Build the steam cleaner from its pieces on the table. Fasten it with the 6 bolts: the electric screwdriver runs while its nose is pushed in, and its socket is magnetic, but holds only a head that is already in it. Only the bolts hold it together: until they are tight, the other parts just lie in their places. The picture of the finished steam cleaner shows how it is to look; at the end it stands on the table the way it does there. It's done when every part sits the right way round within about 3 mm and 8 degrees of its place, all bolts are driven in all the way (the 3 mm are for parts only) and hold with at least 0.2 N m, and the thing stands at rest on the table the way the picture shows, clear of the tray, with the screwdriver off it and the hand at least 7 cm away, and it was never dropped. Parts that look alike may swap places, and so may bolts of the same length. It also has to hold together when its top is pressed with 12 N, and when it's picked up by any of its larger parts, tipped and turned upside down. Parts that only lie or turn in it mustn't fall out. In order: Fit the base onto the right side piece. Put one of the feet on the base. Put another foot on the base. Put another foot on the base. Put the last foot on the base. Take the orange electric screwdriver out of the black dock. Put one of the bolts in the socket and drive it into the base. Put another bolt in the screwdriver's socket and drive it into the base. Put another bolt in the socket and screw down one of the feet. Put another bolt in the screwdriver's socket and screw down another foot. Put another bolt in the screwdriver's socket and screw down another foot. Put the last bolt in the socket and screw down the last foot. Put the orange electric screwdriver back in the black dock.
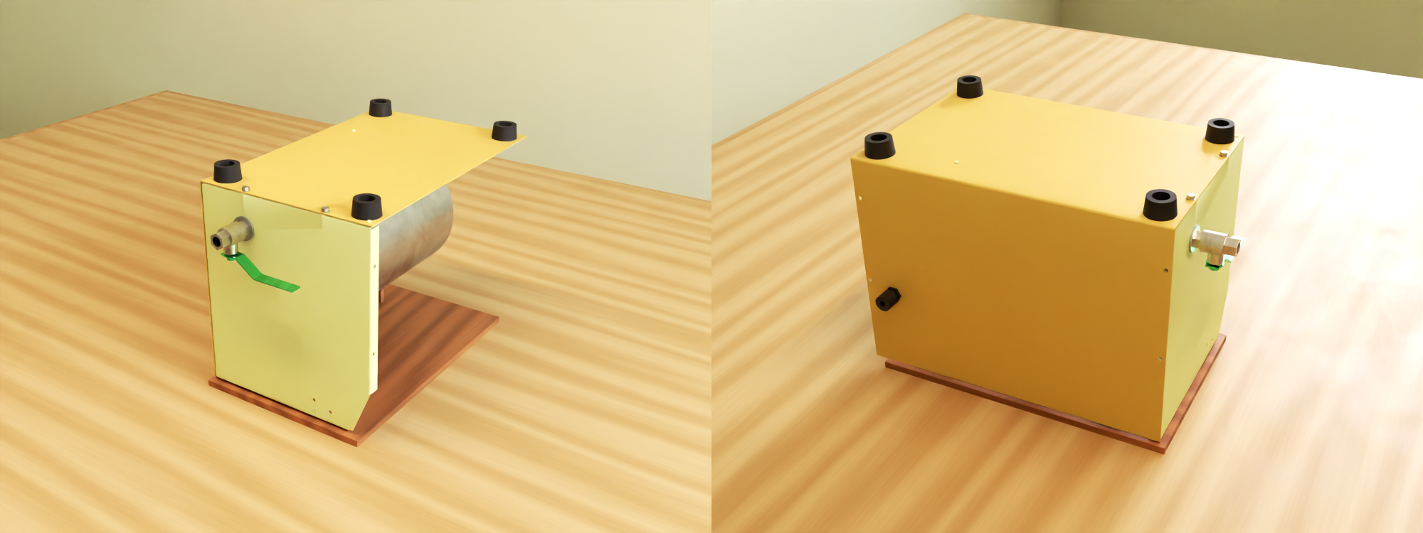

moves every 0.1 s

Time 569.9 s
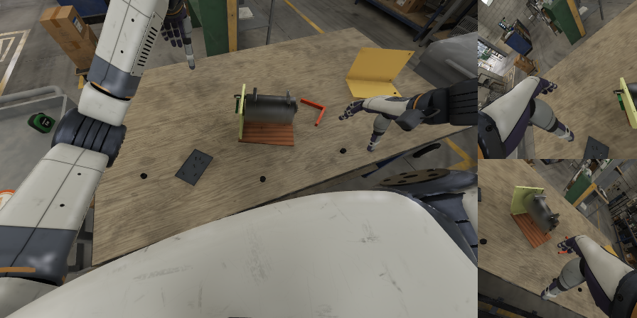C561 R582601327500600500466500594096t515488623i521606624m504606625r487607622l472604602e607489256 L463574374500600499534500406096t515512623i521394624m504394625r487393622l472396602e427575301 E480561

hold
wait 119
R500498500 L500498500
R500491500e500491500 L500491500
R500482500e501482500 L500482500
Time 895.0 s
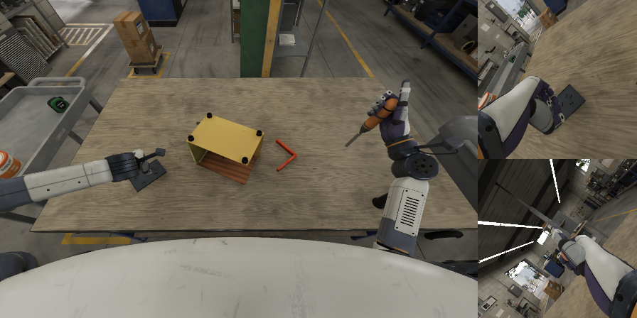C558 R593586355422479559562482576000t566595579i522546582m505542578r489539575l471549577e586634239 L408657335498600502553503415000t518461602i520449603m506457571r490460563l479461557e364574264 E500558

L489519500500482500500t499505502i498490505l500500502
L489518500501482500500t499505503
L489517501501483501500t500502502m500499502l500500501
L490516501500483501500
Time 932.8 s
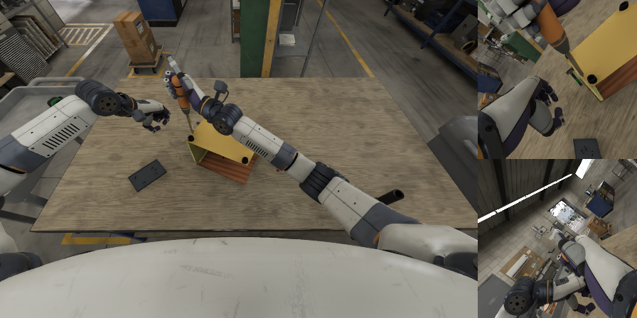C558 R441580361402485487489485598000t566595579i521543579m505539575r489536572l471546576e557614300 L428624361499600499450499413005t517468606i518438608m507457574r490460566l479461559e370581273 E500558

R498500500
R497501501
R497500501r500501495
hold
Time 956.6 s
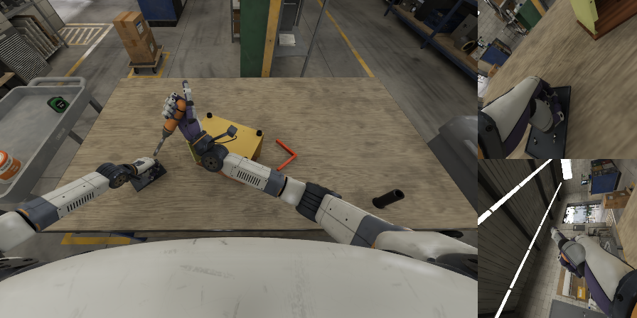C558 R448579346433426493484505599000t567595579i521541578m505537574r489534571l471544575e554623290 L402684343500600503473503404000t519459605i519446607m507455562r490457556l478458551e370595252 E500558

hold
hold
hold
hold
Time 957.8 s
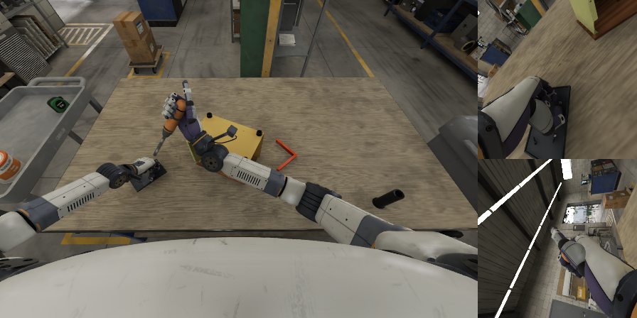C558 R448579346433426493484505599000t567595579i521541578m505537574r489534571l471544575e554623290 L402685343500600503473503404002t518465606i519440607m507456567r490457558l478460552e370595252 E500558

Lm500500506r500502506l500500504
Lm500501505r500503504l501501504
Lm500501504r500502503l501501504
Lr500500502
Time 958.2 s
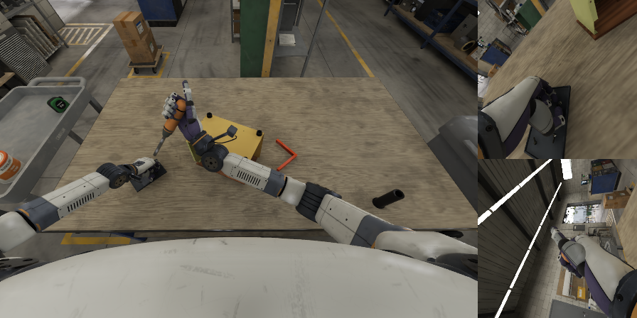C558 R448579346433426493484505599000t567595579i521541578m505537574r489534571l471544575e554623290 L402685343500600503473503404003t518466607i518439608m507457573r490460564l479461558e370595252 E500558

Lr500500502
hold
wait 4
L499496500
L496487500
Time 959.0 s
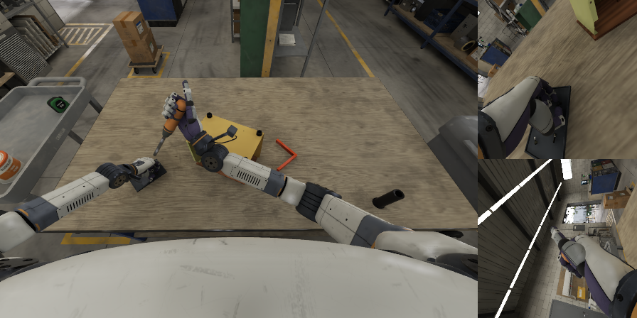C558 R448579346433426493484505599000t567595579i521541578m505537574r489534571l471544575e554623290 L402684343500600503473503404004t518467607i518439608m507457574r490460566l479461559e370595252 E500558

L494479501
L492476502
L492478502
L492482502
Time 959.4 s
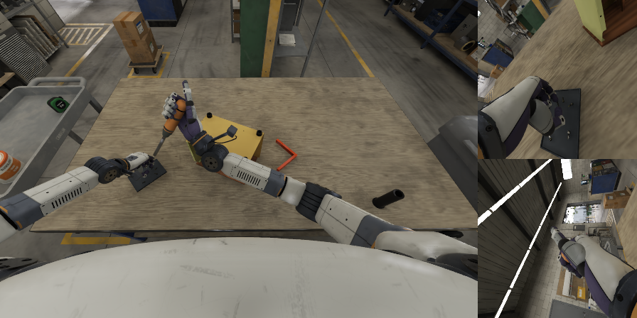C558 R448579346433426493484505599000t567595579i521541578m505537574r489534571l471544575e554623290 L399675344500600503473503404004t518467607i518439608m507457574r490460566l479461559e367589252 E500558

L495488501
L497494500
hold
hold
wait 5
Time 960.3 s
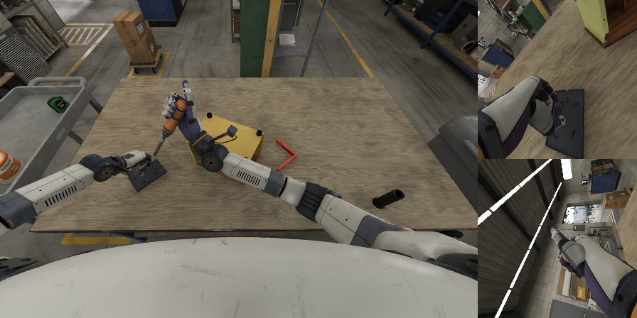C558 R448579346433426493484505599000t567595579i521541578m505537574r489534571l471544575e554623290 L398672344500600503473503404004t518467607i518439608m507457574r490460566l479461559e366586251 E500558

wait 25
L501502500500502500500
L502505500500505500500
L502508500501507499500
L501508500501507499500
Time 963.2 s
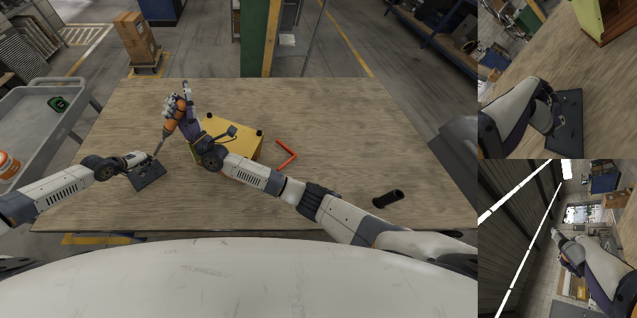C558 R448579346433426493484505599000t567595579i521541578m505537574r489534571l471544575e554623290 L398674344500600503468503405004t518467607i518439608m507457574r490460566l479461559e366586252 E500558

Rr500501494 L501505500500505500500
hold
L500500500500501500500
hold
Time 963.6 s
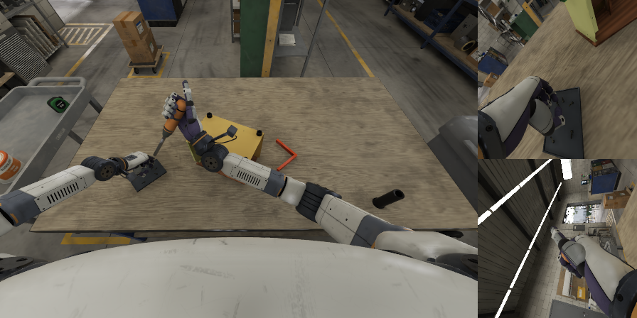C558 R448579346433426493484505599000t567595579i521541578m505537573r489533570l471544575e554623290 L399676344501600503464503407004t518467607i518439608m507457574r490460566l479461559e366586254 E500558

hold
hold
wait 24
L503503499
L508509497
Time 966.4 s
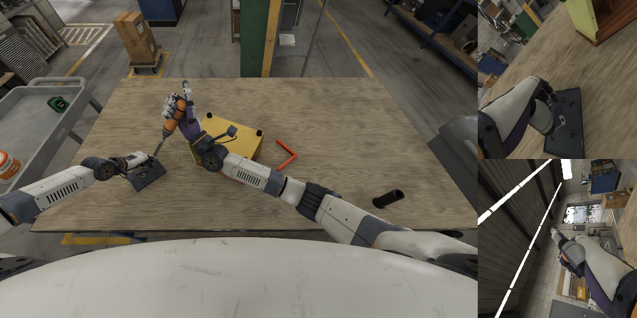C558 R448579346433426493484505599000t567595579i521541578m505537573r489533570l471544575e554623290 L399676344501600504464504407004t518467607i518439608m507457574r490460566l479461559e366586254 E500558

L511515496
L511517497
L509517498500501500500
L504514499
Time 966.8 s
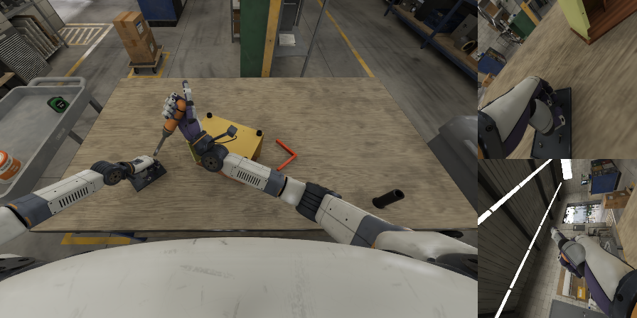C558 R448579346433426493484505599000t567595579i521541578m505537573r489533570l471544575e554623290 L403682343501600503463503407004t518467607i518439608m507457574r490460566l479461559e368591254 E500558

L501510500
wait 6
L500501500
L500502500
hold
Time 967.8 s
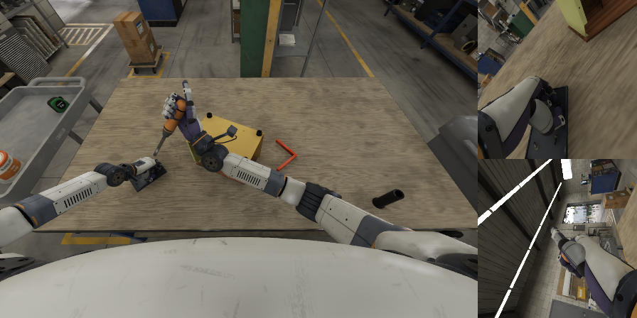C558 R448579346433426493484505599000t567595579i521541578m505537573r489533570l471544575e554623290 L403685343501600503463504407003t517466606i518440608m507457574r490460566l479461559e369593255 E500558

L500503500t500496500i500504500
Lt500499499i500502499
L500502499t501496498i501504498m500500498r500500498l500500498
Lt501495498i501505498m500500497r500500497
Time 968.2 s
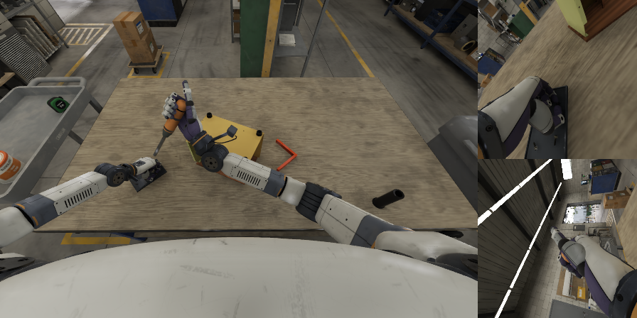C558 R448579346433426493484505599000t567595579i521541578m505537573r489533570l471544575e554623290 L403685343501600503463503407000t518463605i519443606m507457573r490460565l479461558e369593255 E500558

Lm500500497l501500497
L500501500m500500497r500500497
L500502500t500498500i500502500m500500497r500500497l501499498
Lt500497499i500503499m500500497l500500498
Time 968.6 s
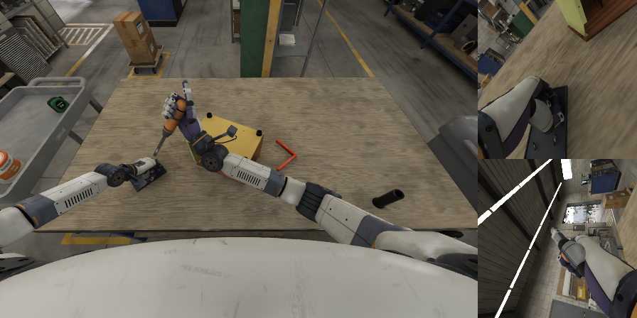C558 R448579346433426493484505599000t567595579i521541578m505537573r489533570l471544575e554623290 L403685343501600504463504407000t518460604i519446606m507457569r490460561l479460555e369593255 E500558

L500503500m500500497r500500497l500500498
L500503500t500497499m500500497l500500498
L500502500i500503500m500500497r500499497l500499498
Ll500499498
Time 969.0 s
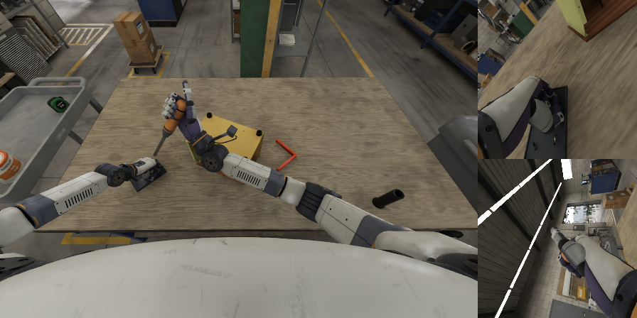C558 R448579346433426493484505599000t567595579i521541578m505537573r489533570l471544575e554623290 L403685343501600504463504407000t518460604i519447606m507457565r490460558l479460553e369593255 E500558

Lt500496499m500499498
Lr500499499l500499499
Lt500495498i501503499m500499499
Lr500499499l500499499
Lr499499499
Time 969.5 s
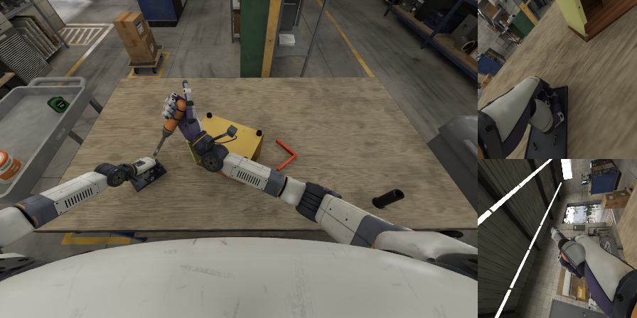C558 R448579346433426493484505599000t567595579i521541578m505537573r489533570l471544575e554623290 L403685343501600504463504407000t518460605i520447606m507455563r490458557l478459551e369593255 E500558

hold
Lr500499499
hold
Le503505496
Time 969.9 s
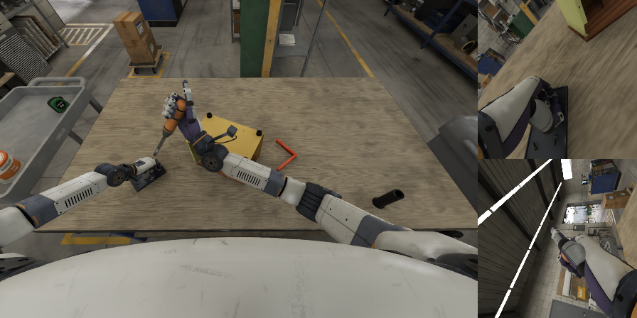C558 R448579346433426493484505599000t567595579i521541578m505537573r489533570l471544575e554623290 L403685343501600504463504407000t518460605i520447606m507455563r490457556l478458551e369593255 E500558

L500502499
L500500499t500496499i500503499
L500498500t500497499
L500495500
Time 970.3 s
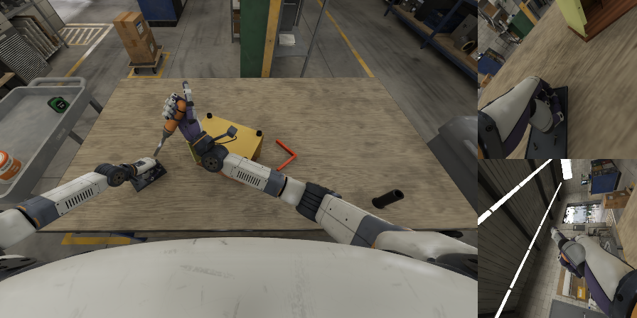C558 R448580346433426493484505599000t567595579i521541578m505537573r489533570l471544575e554623290 L403685343501600503463503407000t518459605i519446607m507455563r490457556l478458551e370594254 E500558

L498491501i500504498
L496486501
L493481502t501496498
L489478502
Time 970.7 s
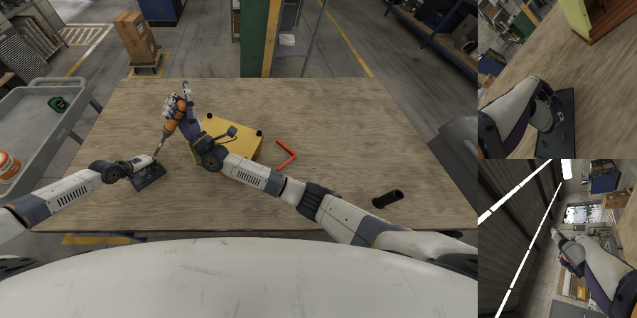C558 R448580346433426493484505599000t567595579i521541578m505537573r489533570l471544575e554623290 L401679343501600504463504407000t518459605i519447607m507455563r490457556l478458551e368591253 E500558

L489480503
L493489502
hold
hold
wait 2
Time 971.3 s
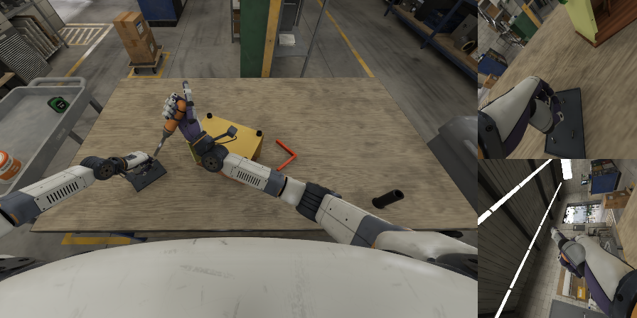C558 R448580346433426493484505599000t567595579i521541578m505537573r489533570l471544575e555623290 L399675344501600503463503407000t518459605i519447607m507455563r490457556l478458551e366587253 E500558

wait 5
L500499499
hold
hold
hold
Lt501497499i501504498
hold
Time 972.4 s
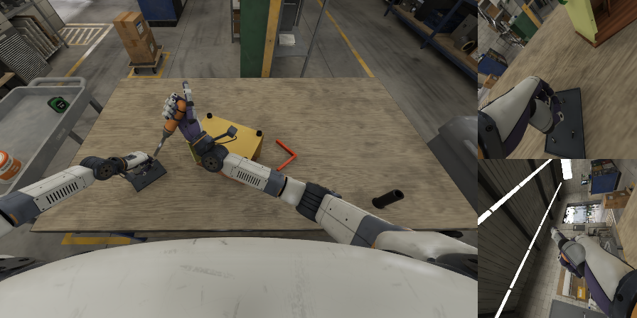C558 R448580346433426493484505599000t567595579i521541578m505537573r489533570l471544575e555623290 L399675344501600503463503407000t518459605i519447607m507455563r490457556l478458551e366587253 E500558

L500500500
hold
Lt500496498
hold
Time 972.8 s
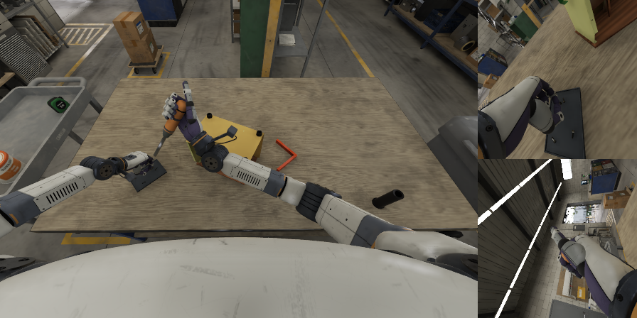C558 R448580346433426493484505599000t567595579i521541578m505537573r489533570l471544575e555623290 L399675344501600503463503407000t518459605i519447607m507455563r490457556l478458551e366587253 E500558

hold
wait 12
R500499500
R500497502 L500497500498500497500
R500495505 L499494500496501494500
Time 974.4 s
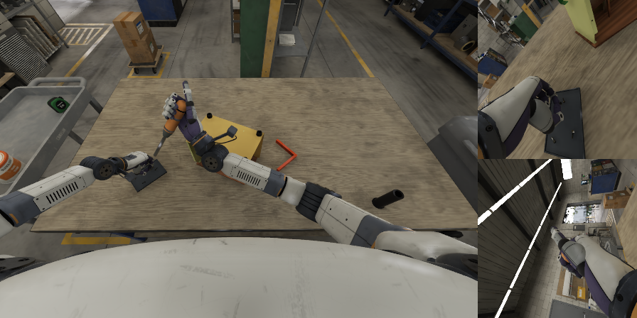C558 R448580346433426493484505599000t567595579i521541578m505537573r489533570l471544575e554623290 L399675344502600503463503407000t518459605i519447607m507455563r490457556l478458551e366587253 E500558

R500493508 L498490500493502491500
R501493509 L499489500491503488500
R501492510 L500487501490504486500
R501492511 L501486501490504485500
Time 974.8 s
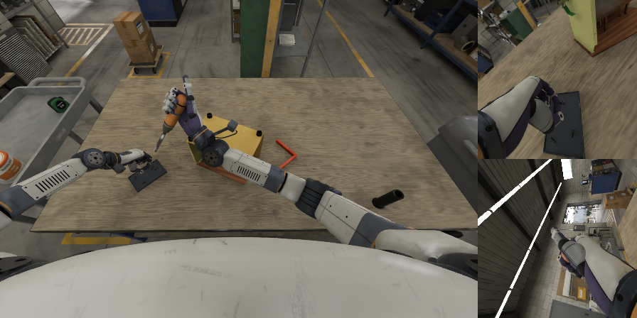C558 R448577349433426493484505599000t567595579i521541578m505537573r489533570l471544575e554621292 L399671344514599493460499408000t518459605i519447607m507455563r490457556l478458551e366587255 E500558

R501490513 L501483501490503485500
R502489514 L502482501490503485500
R502488515 L503480500490503485500
R502487515 L505479500490502485500
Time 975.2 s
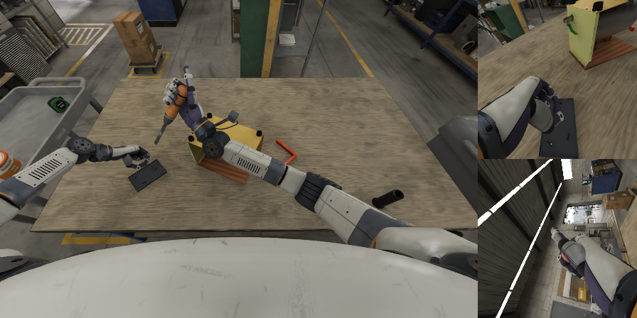C558 R448574354433426493484505599000t567595579i521541578m505537573r489533570l471544575e554618296 L400664343534592479455496411000t518459605i519447607m507455563r490457556l478458551e368589259 E500558

R501487515499500500500 L507477501490501485500e503500512
R502487515 L510474502490501485500
R502487515 L513470502491500484500
R503487516 L516467501492499484500t501496499i501504497
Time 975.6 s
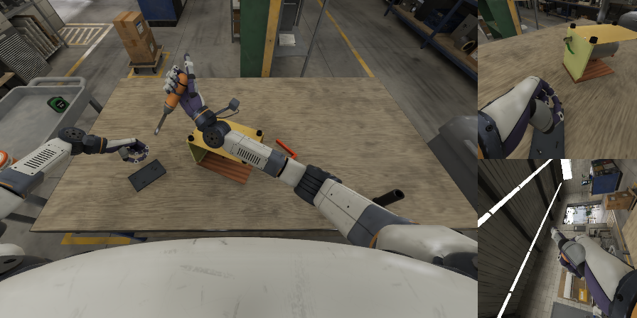C558 R449568361433426493484506599000t567595579i521541578m505537573r489533570l471544575e553614299 L405652343553577466453494412000t518459605i519447607m507455563r490457556l478458551e370589263 E500558

R502488515 L519463502492498484500
R502488515 L522460504492497485500
R501488515 L524459506493495485500i500505497
R502487515 L526459507494493486500
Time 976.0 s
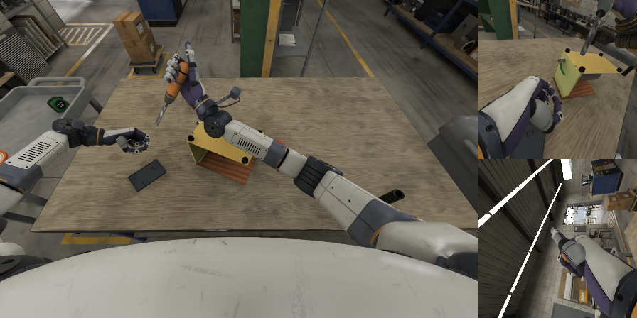C558 R450564368433426493484506599000t567595579i521541578m505537573r489533570l471544575e552610304 L414636345570561462456495411000t518459606i520447607m507455563r490457556l478458551e369588264 E500558

R502488513 L526461508493492486500
R502489512 L525464510492492487500e499495501
R501490511 L520471513490492487500
R501491511 L513479514488493488500
